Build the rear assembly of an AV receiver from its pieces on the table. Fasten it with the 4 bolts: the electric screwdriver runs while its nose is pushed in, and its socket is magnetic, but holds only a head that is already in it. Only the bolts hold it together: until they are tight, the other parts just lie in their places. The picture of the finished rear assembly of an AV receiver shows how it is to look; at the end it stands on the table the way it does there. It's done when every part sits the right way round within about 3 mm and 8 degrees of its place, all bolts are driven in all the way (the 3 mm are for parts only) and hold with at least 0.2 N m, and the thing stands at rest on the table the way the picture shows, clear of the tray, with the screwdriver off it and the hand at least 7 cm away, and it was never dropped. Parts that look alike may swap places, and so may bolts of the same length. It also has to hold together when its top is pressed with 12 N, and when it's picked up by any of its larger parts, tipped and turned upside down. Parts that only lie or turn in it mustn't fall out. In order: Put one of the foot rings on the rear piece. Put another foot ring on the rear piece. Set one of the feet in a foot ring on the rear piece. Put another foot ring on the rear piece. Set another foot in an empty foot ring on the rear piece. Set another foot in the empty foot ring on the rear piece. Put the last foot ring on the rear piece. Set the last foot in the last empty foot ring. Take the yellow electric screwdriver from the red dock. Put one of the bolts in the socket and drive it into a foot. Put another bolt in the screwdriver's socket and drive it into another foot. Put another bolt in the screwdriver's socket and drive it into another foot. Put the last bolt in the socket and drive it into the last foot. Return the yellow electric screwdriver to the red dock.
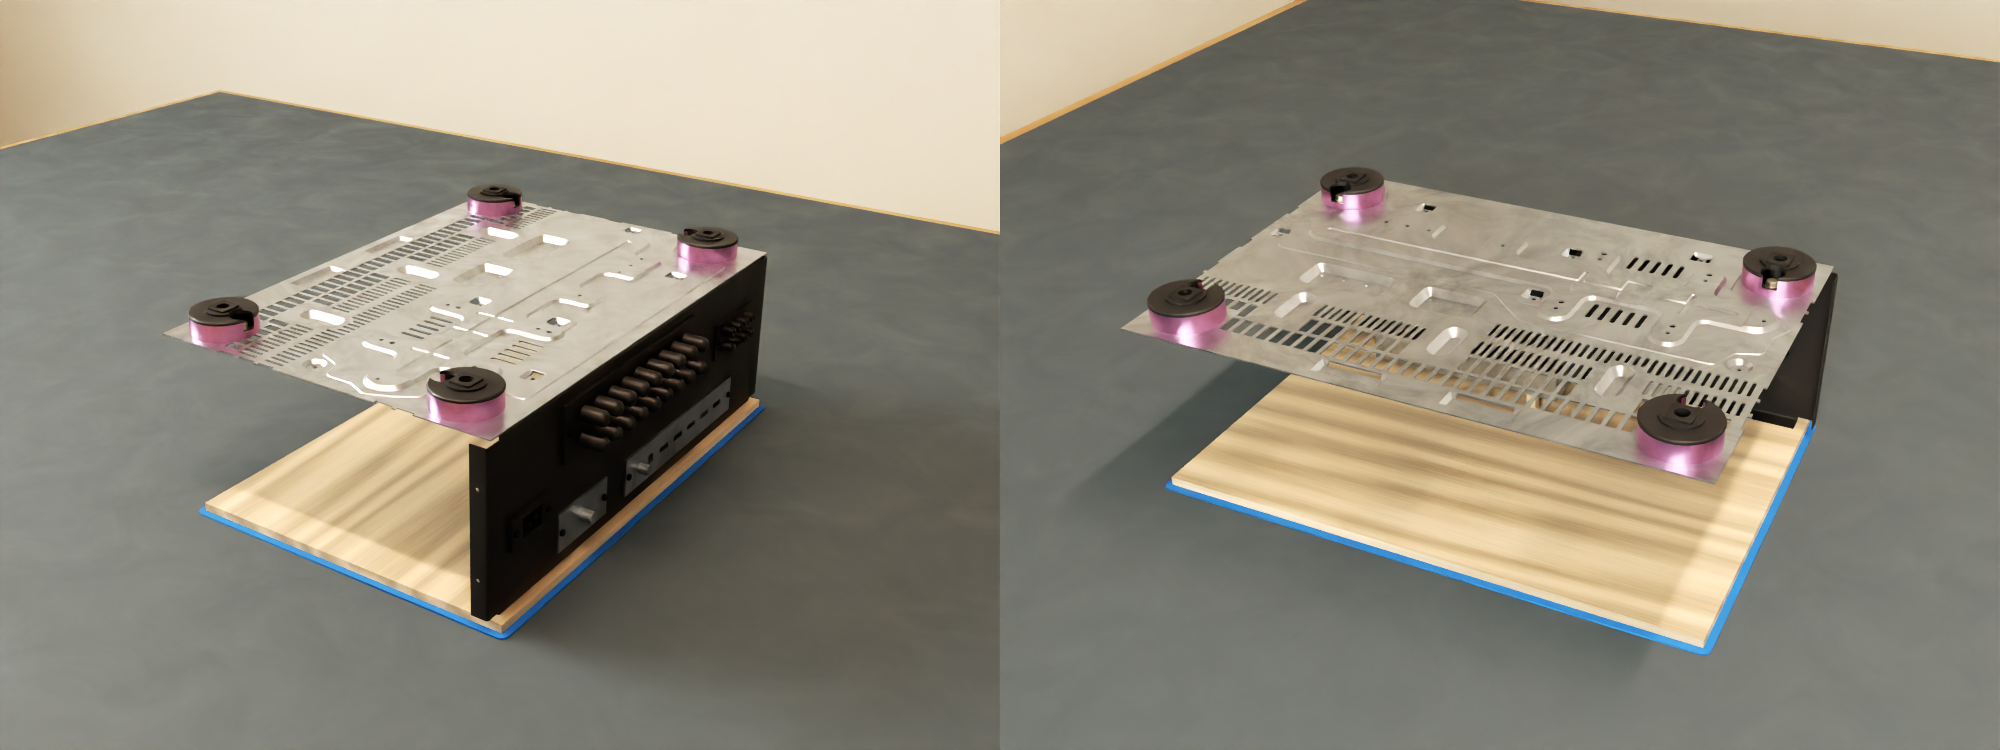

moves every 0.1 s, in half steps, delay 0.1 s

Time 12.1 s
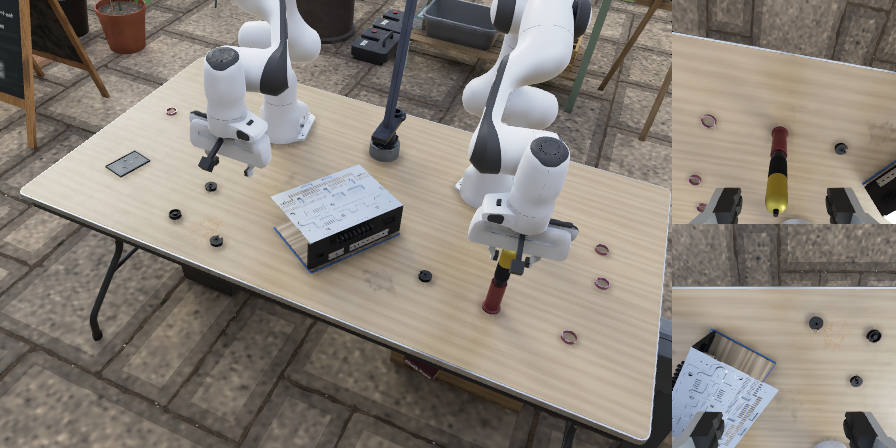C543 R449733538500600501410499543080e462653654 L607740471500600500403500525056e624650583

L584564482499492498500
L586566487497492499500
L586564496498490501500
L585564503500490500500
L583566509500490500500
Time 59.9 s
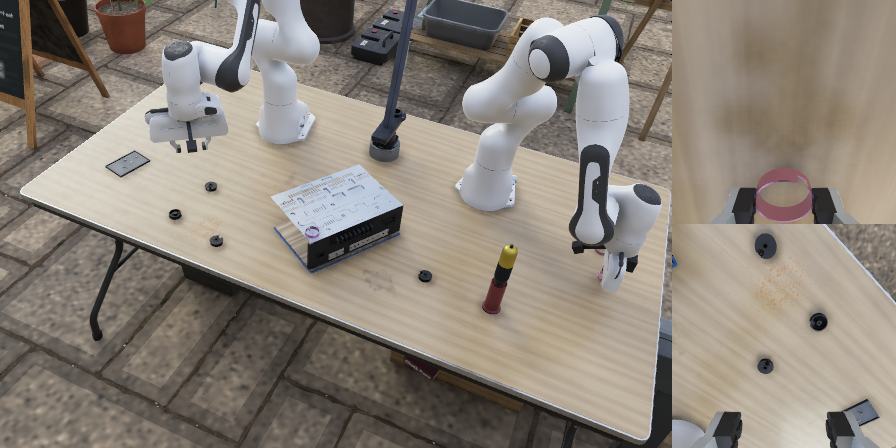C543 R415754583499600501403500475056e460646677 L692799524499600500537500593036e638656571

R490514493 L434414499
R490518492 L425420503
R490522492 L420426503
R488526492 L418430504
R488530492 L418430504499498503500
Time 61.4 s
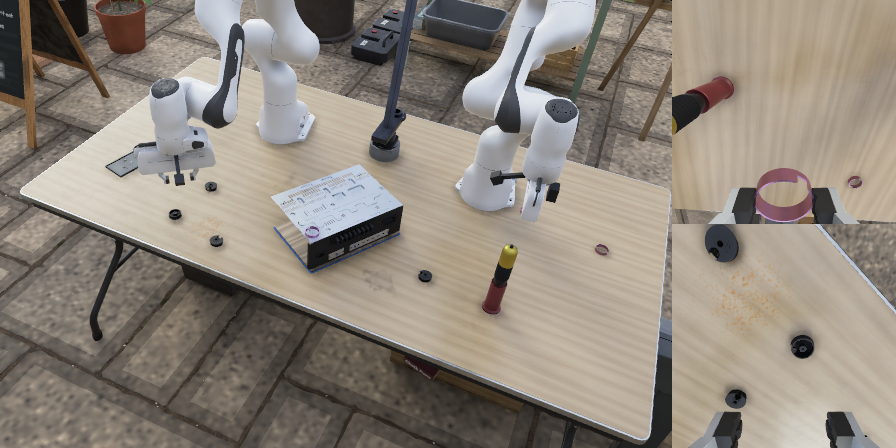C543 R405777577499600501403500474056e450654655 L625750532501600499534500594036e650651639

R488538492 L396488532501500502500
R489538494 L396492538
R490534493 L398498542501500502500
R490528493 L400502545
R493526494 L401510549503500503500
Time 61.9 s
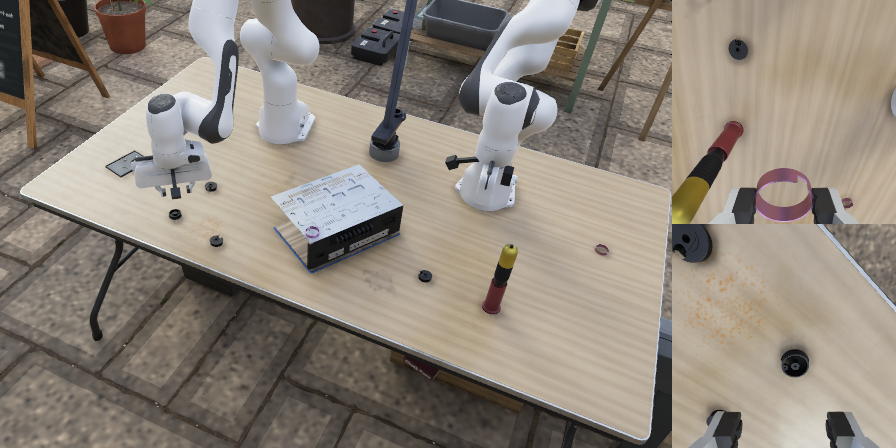C543 R402786575499600502403500474056e447658649 L601748540501600499533501594036e651652639

R495524498 L402514551
R497524497 L405524552501498502500
R496520495 L409532552
R497518497 L413542555
R497516499 L415548556
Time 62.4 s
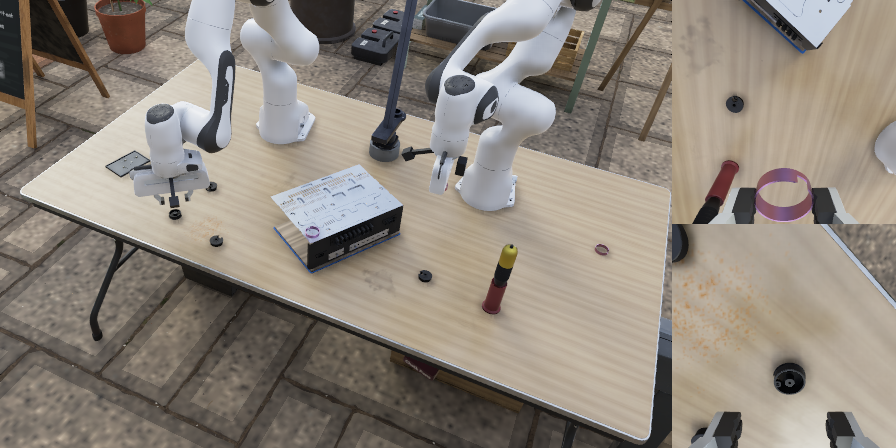C543 R401793574499600501403499474056e445661645 L576753553501600499532501595036e648649633

R497514499 L418554557
R499512498 L425556552
R497510499 L437554544
R500510500 L450550536
R500508500 L466544526
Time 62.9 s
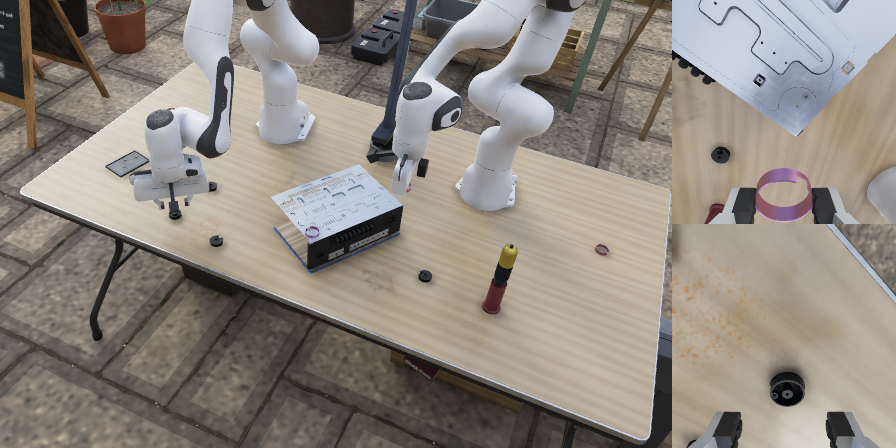C543 R400796573499600501403499474056e443663642 L557766566501600499532500595036e634645620

R500508500 L479536516
R499506498 L487528510
R498506501 L494520505
L497512503
hold
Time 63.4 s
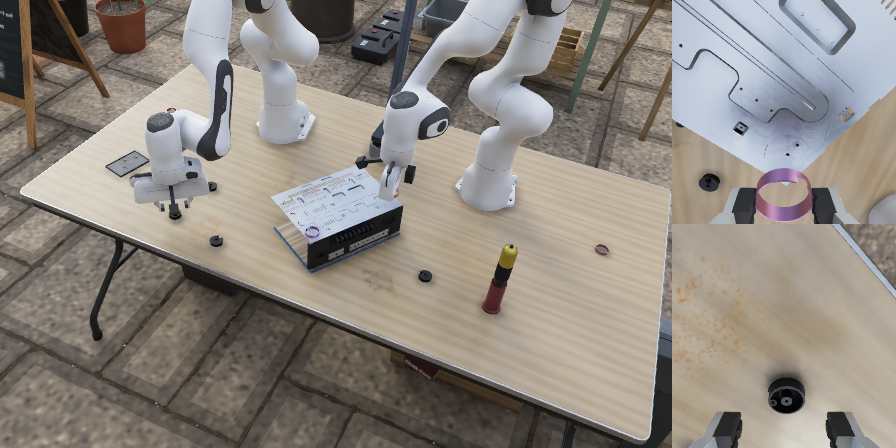C543 R400798573499600501403499474056e443665641 L551775571500600500532500595036e625645614

hold
hold
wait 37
L498510501
L497522503501500502500
L500528504
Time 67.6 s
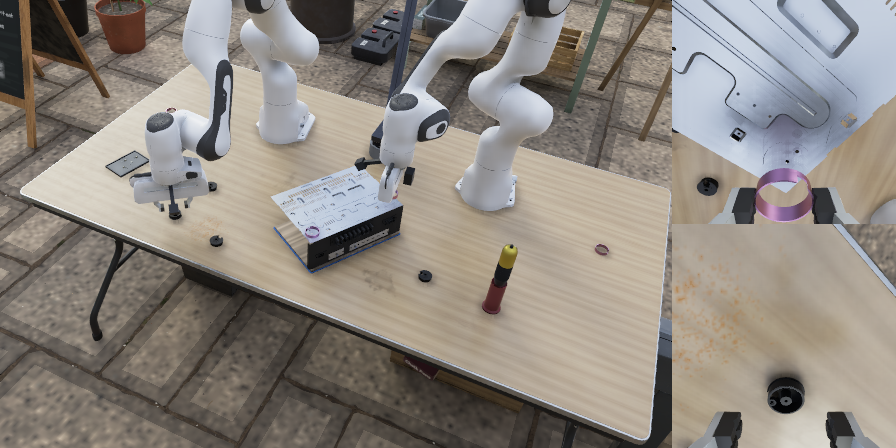C543 R400798573499600501403499474056e443665641 L551777571500600500532500595036e622645612

L500524504
L502518504
L501514502
L500508500
L500506500
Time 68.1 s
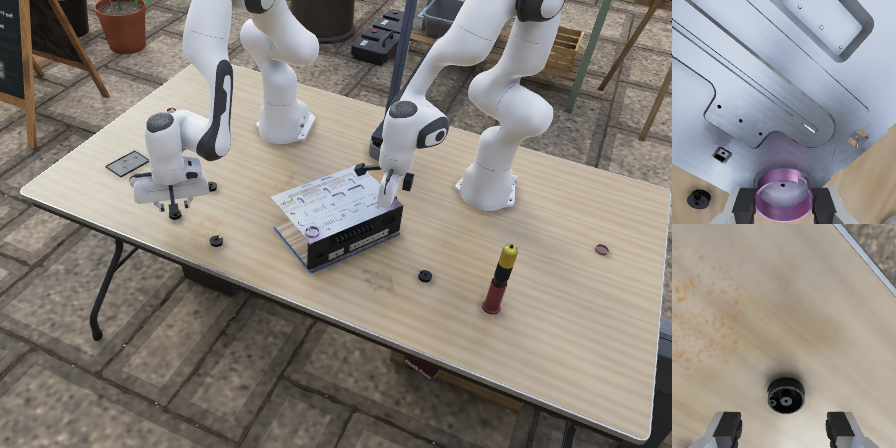C543 R400798573499600501403499474056e443665641 L551782572499600500532500595036e618645609

hold
hold
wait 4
L500500500500502500514
L500500500500502500512
hold
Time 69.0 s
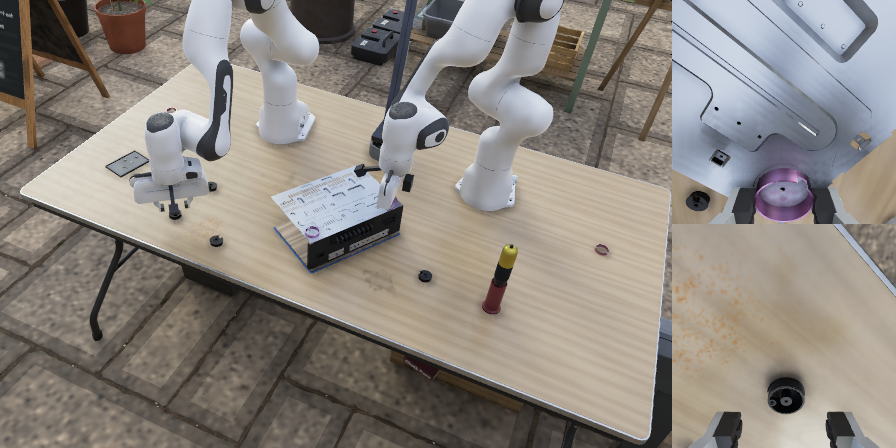C543 R400798573499600501403499474056e443665641 L551782572499600500533500594036e618646609

hold
hold
hold
L501492502
L501478502
L500466500
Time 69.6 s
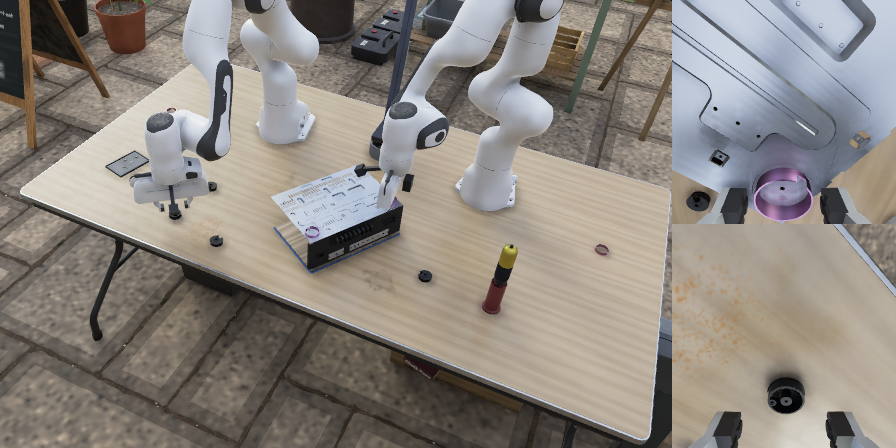C543 R400798573499600501403499474056e443665641 L551781572499600500533500594048e620645610

L500462500
L501466502
L501474502
L500484500
L500492500
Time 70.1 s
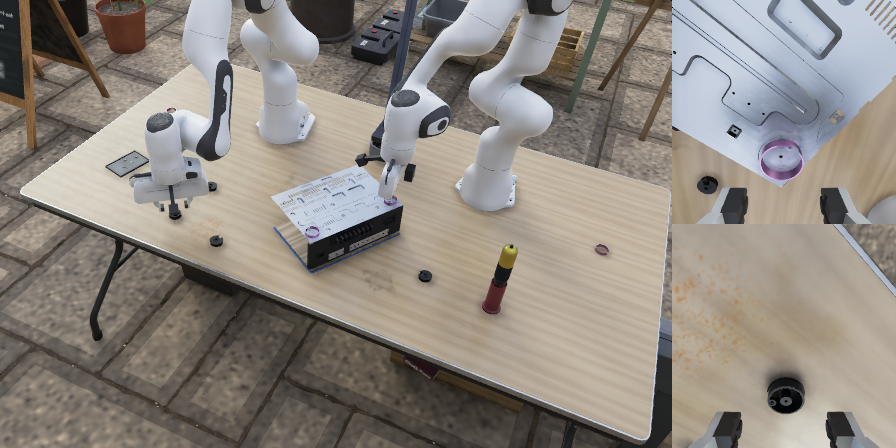C543 R400798573499600501403499474056e443665641 L551773572499600500533500594048e626645615

L500498500
hold
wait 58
R499504503
R495516513
R490528522
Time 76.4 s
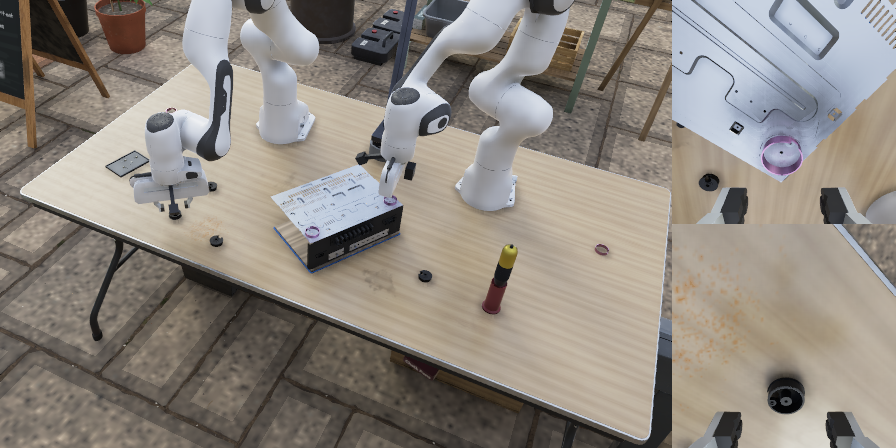C543 R400798573499600501403499474056e443665641 L551772572499600500533500594048e627645616

R490534522
R494532516
R498526510
R499520503
R500514500
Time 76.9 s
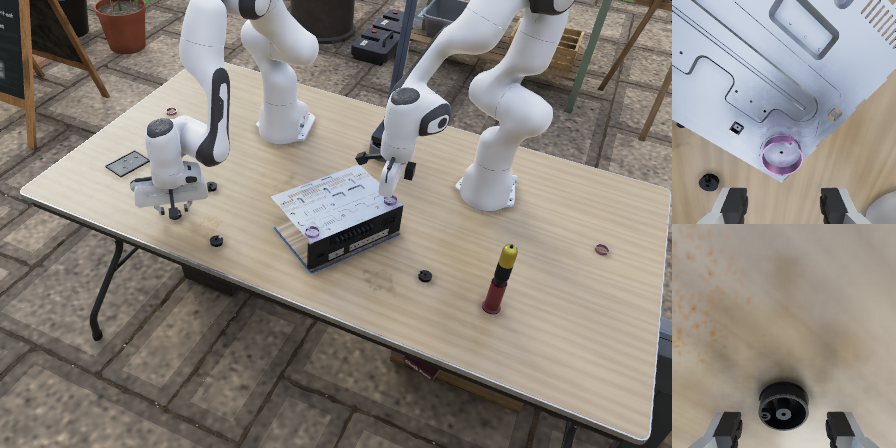C543 R398806578499600501403499474056e439668639 L551772572499600500533500594048e627645616

R498510501
hold
hold
R500500500499500498473
hold
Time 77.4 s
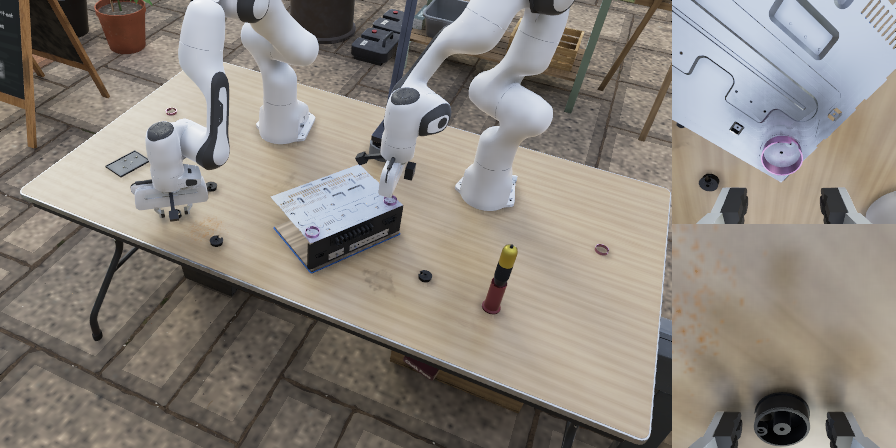C543 R398808578499600501403499474056e439669638 L551772572499600500533500594048e627645616

R500500500500500500500
hold
hold
hold
hold
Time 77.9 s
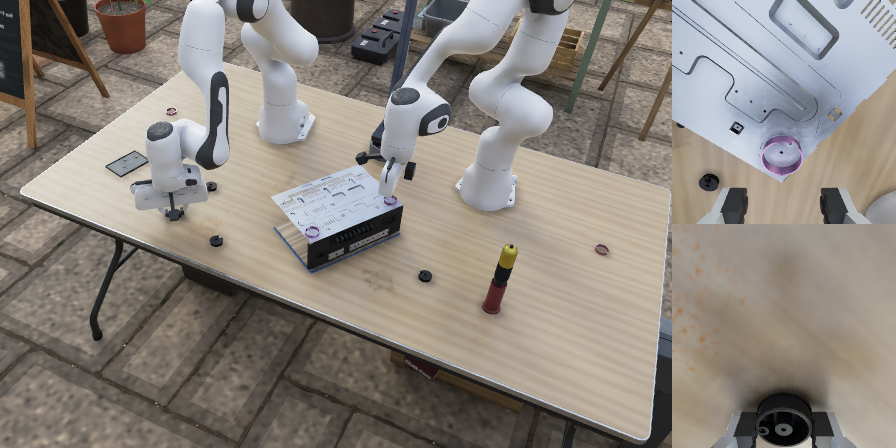C543 R398808578499600501403500474034e438669638 L551772572499600500533500594048e627645616

R500500500500500500494
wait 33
R501498502 L500498500500500500508
R503482501 L497488497501500502500
R504460498499500498500 L491476491502500505500
R519436489496504491500 L481468478507500515500
R537424481491510480500 L471466469513502523500
R557420470487516466500 L460464461518504536500
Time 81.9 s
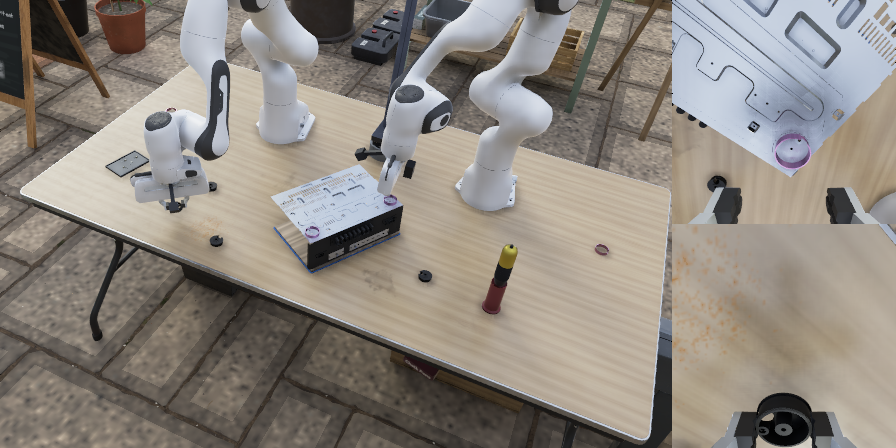C543 R401799577504600499403503476034e440665643 L548767569492600503533499594056e630645617

R569422464485522452500 L455466454522504545500
R580426457484522446500 L450466448523502551500
R583430456483522444500 L445468446524502553500
R587434454485522443500 L442468445524502553500
R584436453487520442500 L440470444523502555500
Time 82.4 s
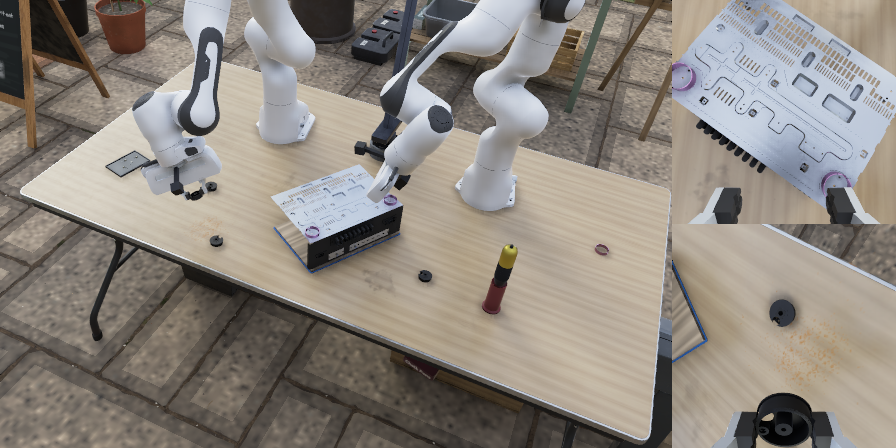C543 R423777566546586479412546493034e442656654 L534758555449582526538495592056e626645606

R586438452489518441500 L439468442523502555500
R588440452491518441500 L437468443523502555500
R590442451493516440500 L438468445523502555500
R589444449494512439500 L436470446524502557500
R590444451494510439500 L437472447524500557500
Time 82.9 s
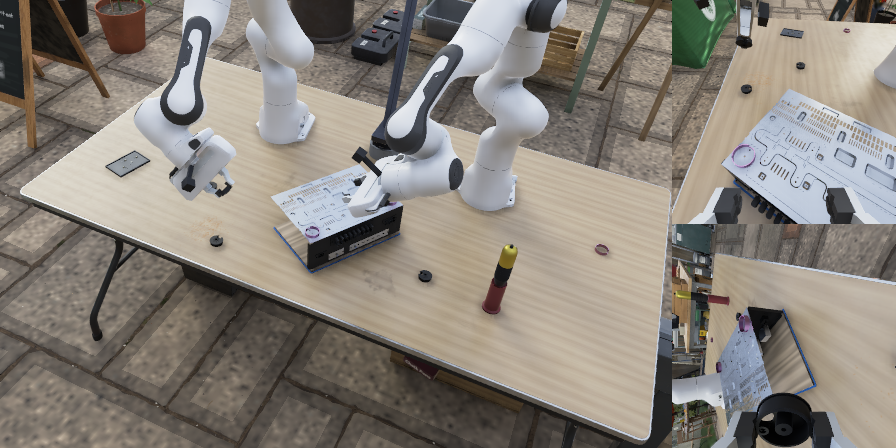C543 R443763554576555466441581500034e442657655 L518750542420546539542497591056e614648597

R590444452496510438500e492516477 L436474450523500555500
R592446452497508440500 L437474454520500550500
R592450452498506442500 L438478460518500545500
R587454454497504455500 L441482472514500531500
R580458459499502470500 L446488483509500516500
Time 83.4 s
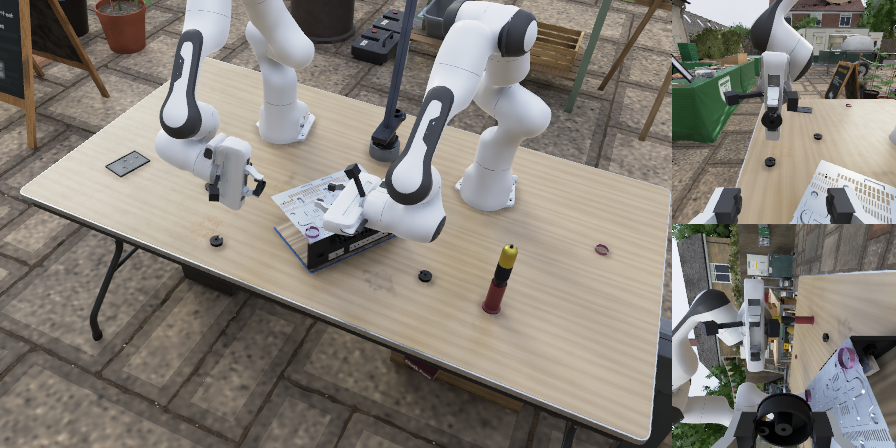C543 R469748540591507459493600501034e439662647 L500743529410500544544500590056e593661581

R566466466500500485500 L455488492
R551476472499500494500 L461494502
R537486479 L471498509
R528492485 L480500509
R515496493 L492502506
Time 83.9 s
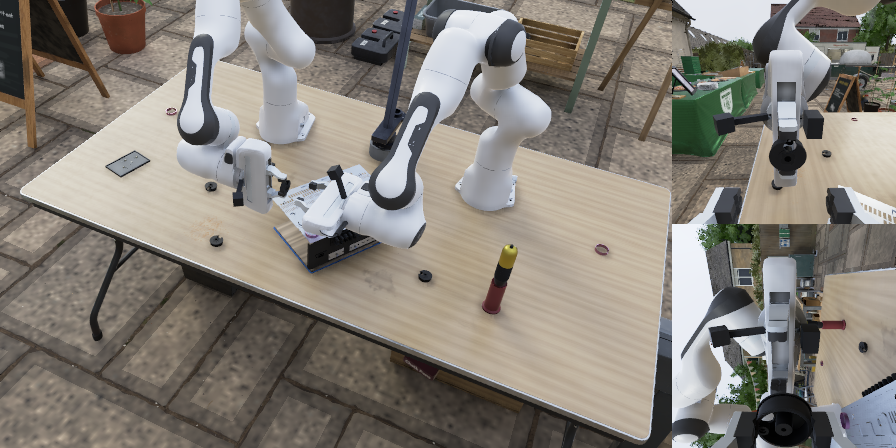C543 R481742534591501459500600500034e441663645 L491741528410497543543500590056e590663580

hold
hold
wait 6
L498500501
hold
hold
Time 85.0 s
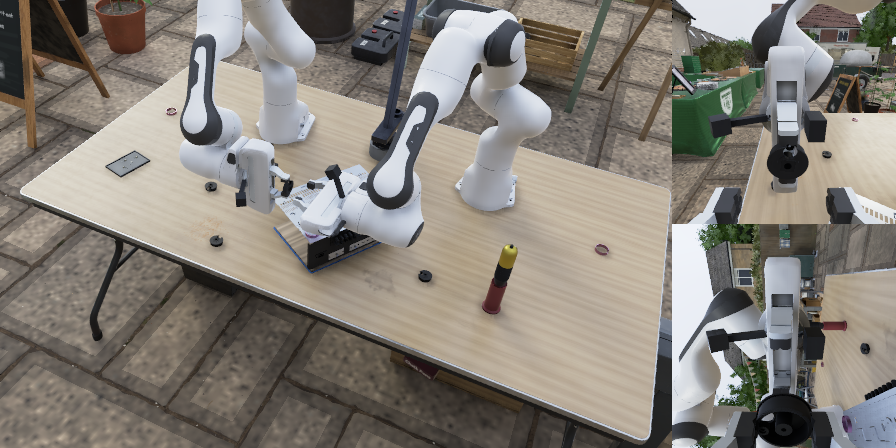C543 R483742533591501459500600500034e442663645 L490741529410497543543500590056e589664580

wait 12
L496500502
L484502509501500502500
L476506515501498502500
L474506516501498502500
L478502514
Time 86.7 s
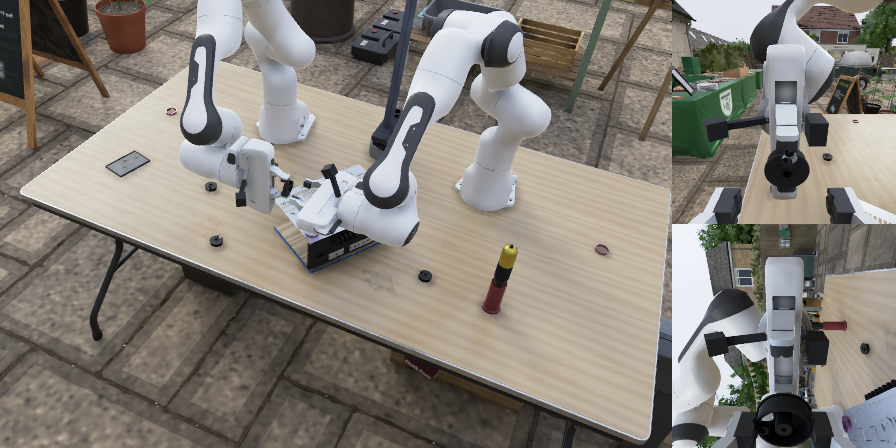C543 R483742533591501459500600500034e442663645 L487742531410496543543500590056e588664580

L482502513
L487500510
L491500504
L493500503
hold
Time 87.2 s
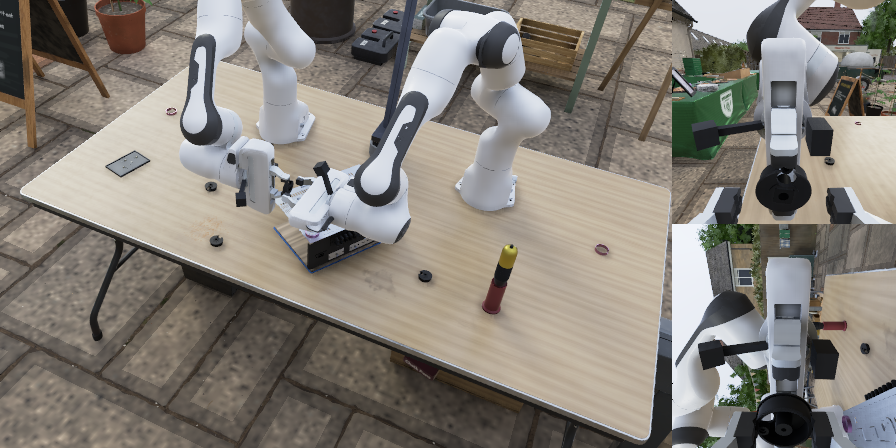C543 R483742533591501459500600500034e442663645 L483742533410495543543500590056e587665581

L500500500
L500498500500500500460
L500500500500500500460
L500500500500500500460
L500500500500500500463
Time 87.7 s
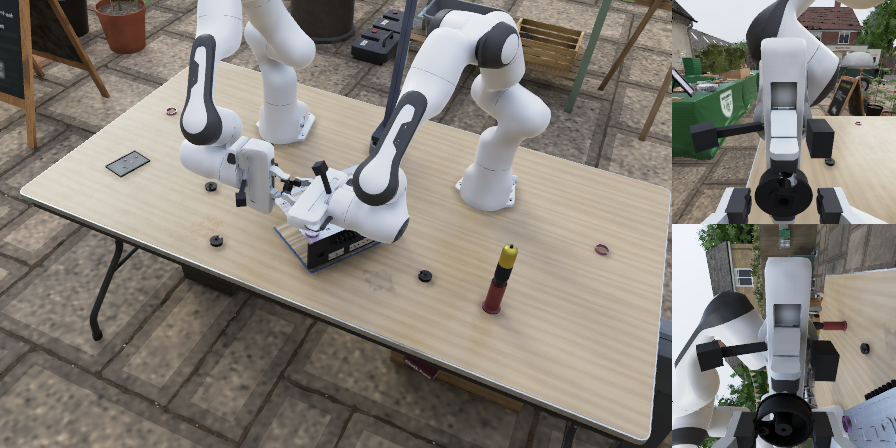C543 R483742533591501459500600500034e442663645 L483742534410496543543500590037e587665581

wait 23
R500500500500500500522
hold
hold
hold
hold
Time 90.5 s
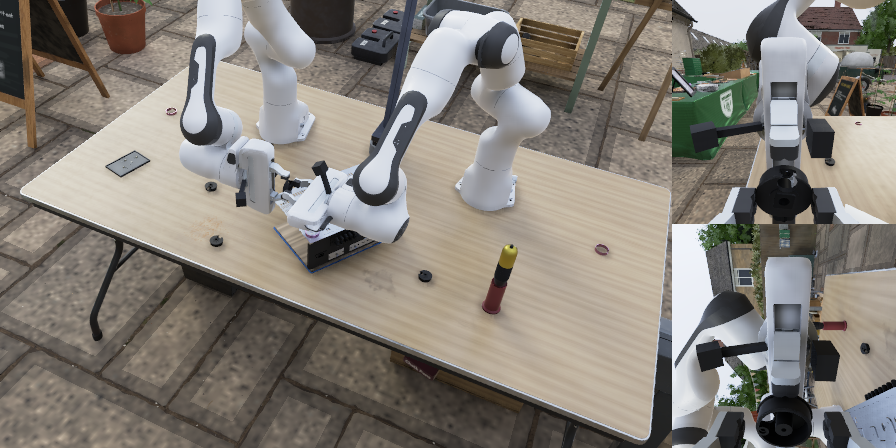C543 R483742533591501459500600500056e442663645 L483742534410496543543500590036e587665581

hold
R494500501 L505500498
R475498509 L524502489499500498500
R454500519499500507500 L539506485491500491500
R433504532500500524500 L541520488476500471500
R425508543502498543500 L533530500463502453500
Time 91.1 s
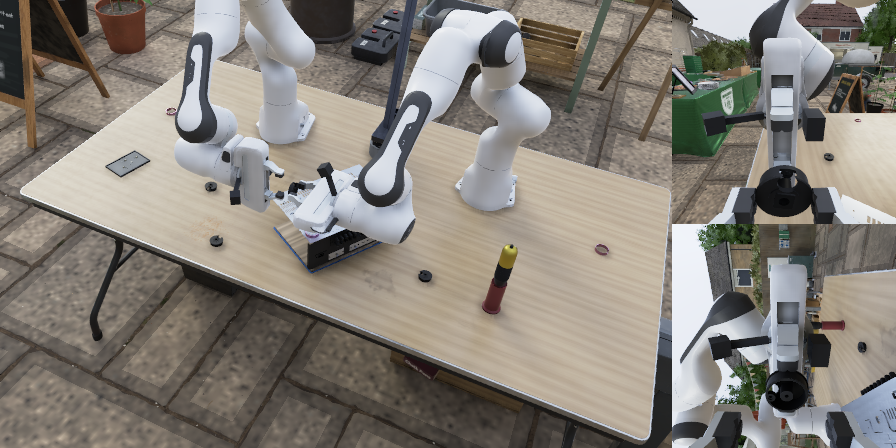C543 R476742536591504459496600500056e442660648 L488744531409502542542502591036e590662582

R420512552501494561500 L525538506455504444500
R422516555504490571500 L518542510453508440500
R423516557505486574500 L510546513452510438500
R422518560505484574500 L508546514452510438500
R421518562507480574500 L507544515454512437500
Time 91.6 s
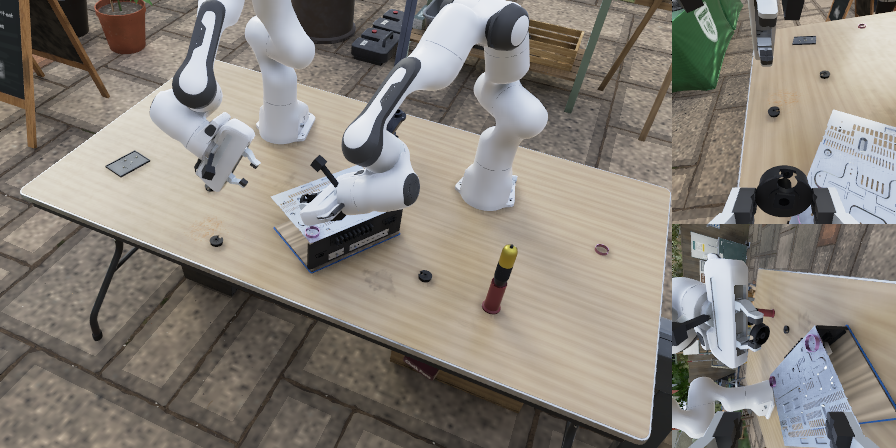C543 R455746550577554466442581499056e453651662 L494755533428560535552513584036e592657592

R418518566511478574500 L506542513456514437500
R418518566513474573500 L503542512456516437500
R418520566517472571500 L501544513459516438500e454520538
R421518562521472570500 L501542513465516441500
R422516561521472565500 L503540512471514450500
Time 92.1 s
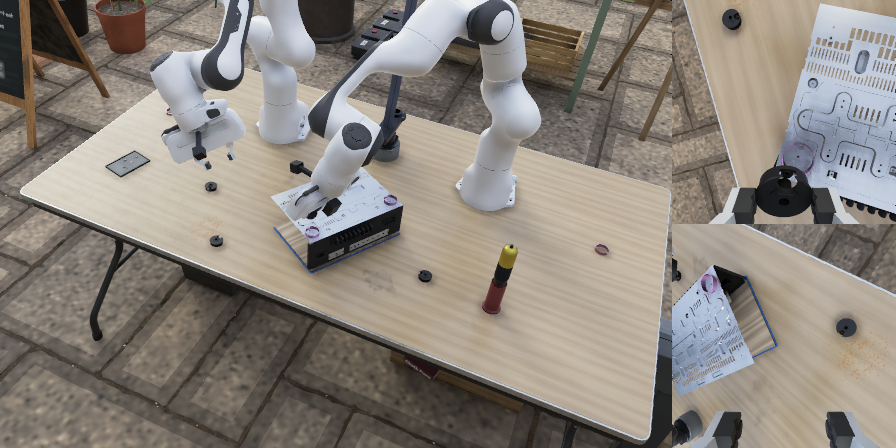C543 R433751568533593486406531488056e460647671 L496766536477597512569507572036e583660601

R426516560519476553500 L502534510480510465500
R434516558515482537500 L500532509489506481500
R447514548509490520500 L500528504
R463510534 L497522503499502498500
R480508520
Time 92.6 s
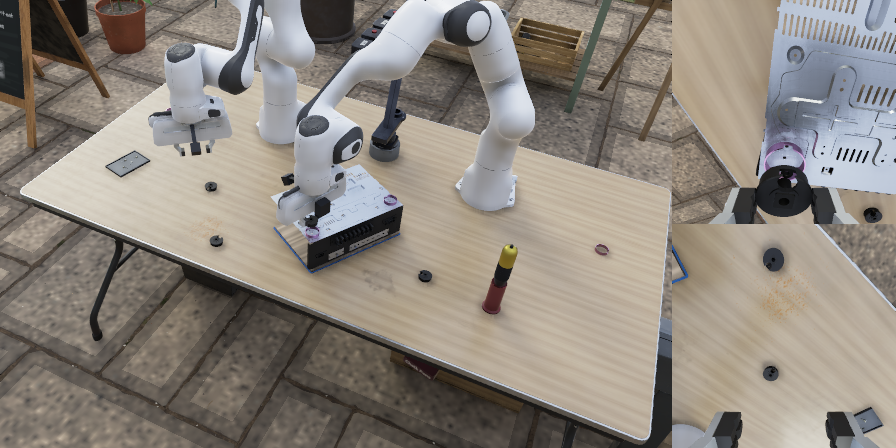C543 R417754581500600500403500474056e462646675 L496773538499600501575500566036e577665604

hold
hold
hold
hold
hold
R500500500
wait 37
L502504499503500503500
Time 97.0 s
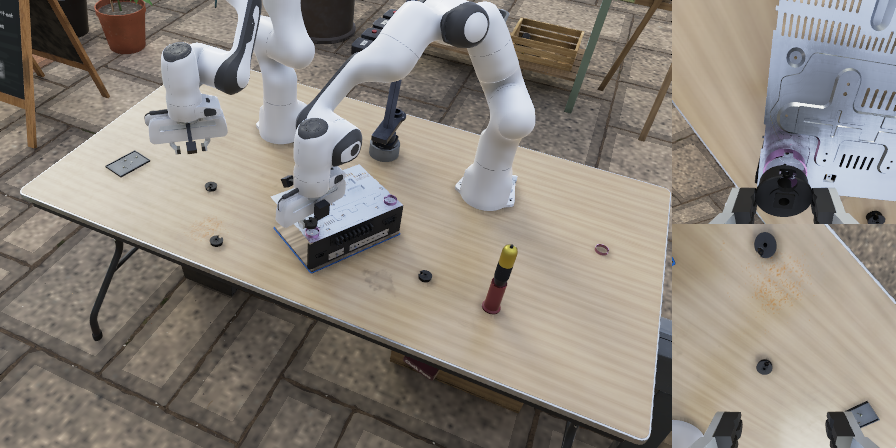C543 R415755584500600501403500474056e462646675 L496775538500600501575500566036e577665603

L504508498510500507500
L505510496513500509500
L503508497514498511500
L503506497510498508500
L503506497
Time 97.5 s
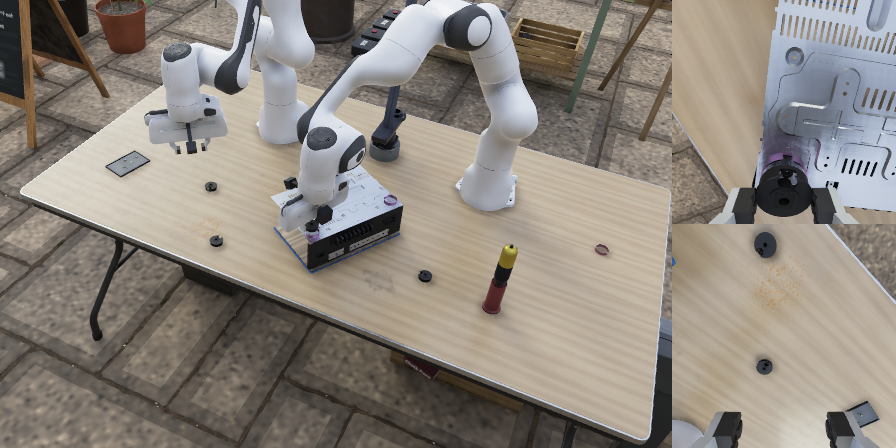C543 R415755584500600501403500474056e462646675 L497777537493599509575499566036e577665600

L504506498503500501500
L502508499
L502506499
hold
L501502497
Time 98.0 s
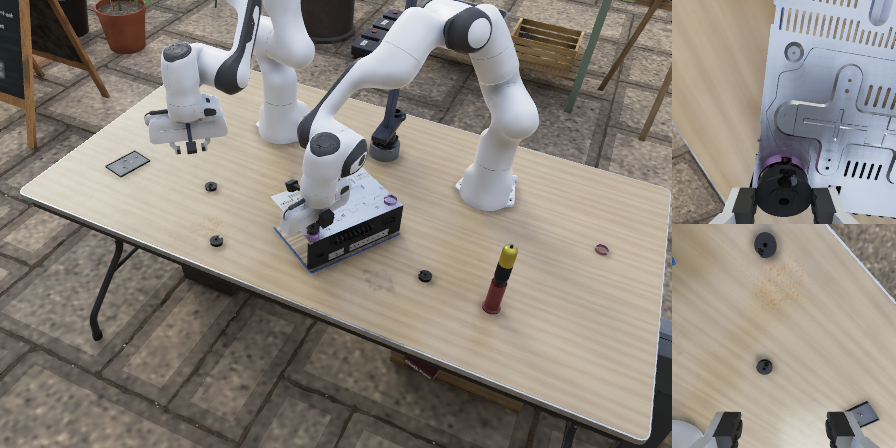C543 R415755584500600501403500474056e462646675 L498778537492599511575499566036e577666599

hold
L501502497
L501500497
L501502497497500499500
L501502497494500496500
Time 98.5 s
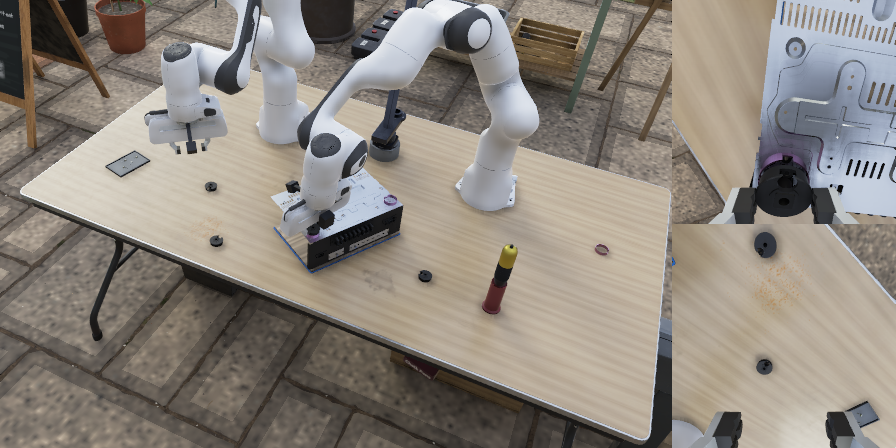C543 R415755584500600501403500474056e462646675 L498779536492599511575499566036e577666599

L501504502492500493500
L501506502490500492500e489506518
L499506503490502492500
L499504503490500492500
L500504500492500493500
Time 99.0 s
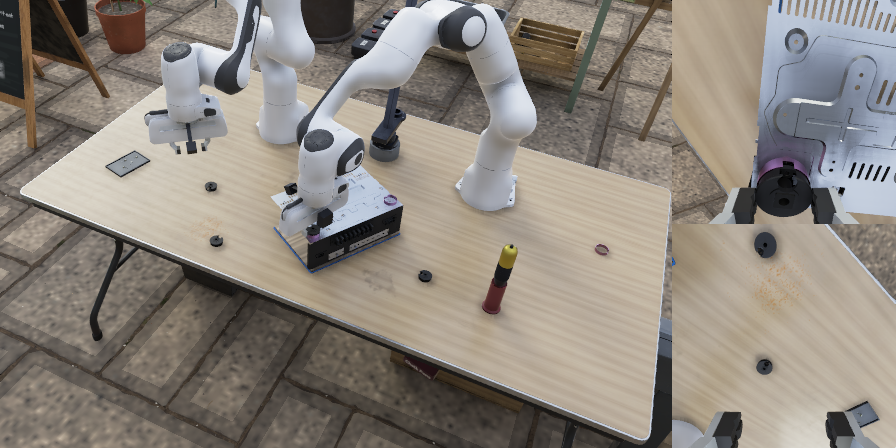C543 R415755584500600501403500474056e462646675 L498780536498600503575499566036e575667602

L499504503
L498504501
hold
hold
L500500500
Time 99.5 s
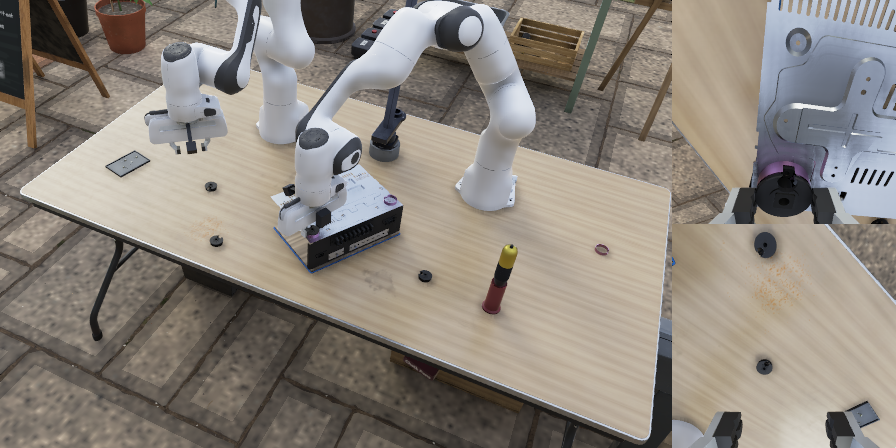C543 R415755584500600501403500474056e462646675 L498781537501600501575499566036e574668603

hold
hold
hold
hold
hold
hold
L498500501500500500514
L498500501500500500512
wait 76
L502496499500500500508
L502480499
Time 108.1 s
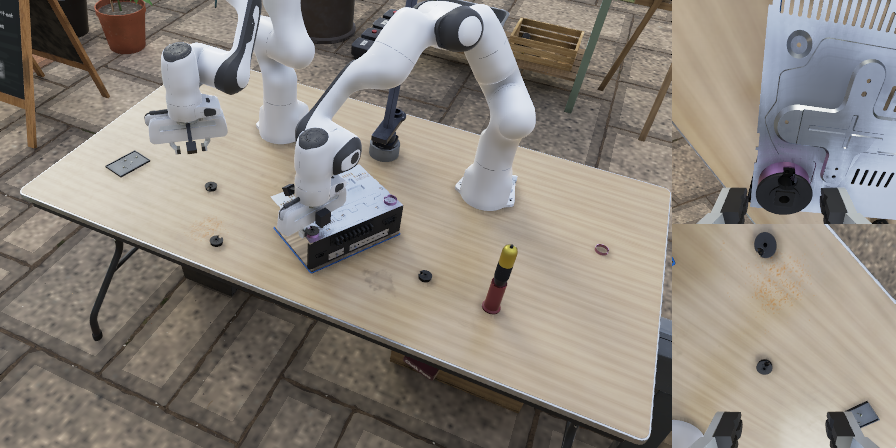C543 R415755584500600501403500474056e462646675 L497781537501600501575499566048e574668603

L506460495500498500500
L518448481500494500500
L536446464500488500500
L555446447500478500500
L567446435500468500500e535476491
